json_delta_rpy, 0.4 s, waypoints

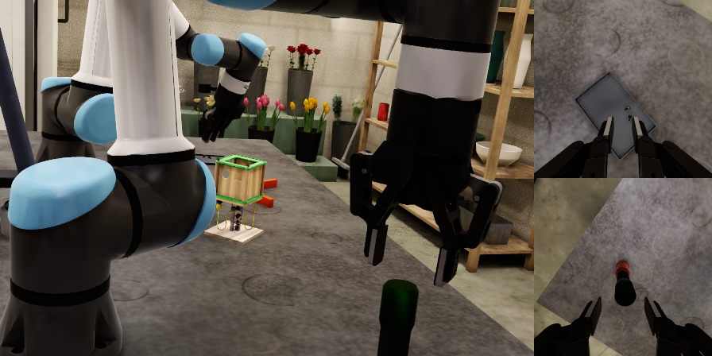R 370 -684 231, 0 0 -100, -64 77 0, 59. L 446 545 79, -26 28 -92, 76 65 -2, 26. Camera 67 -1169 439, 30 92 -26, 95 -28 10

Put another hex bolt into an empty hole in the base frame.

{"right": {"position": {"x": 0.1, "y": 0.1, "z": 0.0}}, "left": {"position": {"x": 2.8, "y": 10.6, "z": -35.2}, "rotation": {"roll": 1.9, "pitch": 0.5, "yaw": -3.1}}}
